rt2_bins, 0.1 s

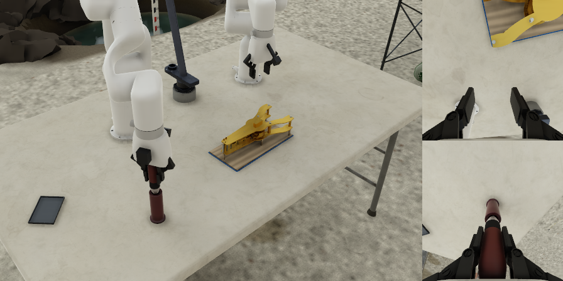R 507 -503 181, 0 2 -100, 87 49 0, 30. L 289 149 198, 1 0 -100, -17 -98 -1, 60. Camera 1324 -1012 1020, -60 53 -60, 65 76 2

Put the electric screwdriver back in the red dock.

0 128 128 127 128 128 128 255 128 128 128 128 128 128 82
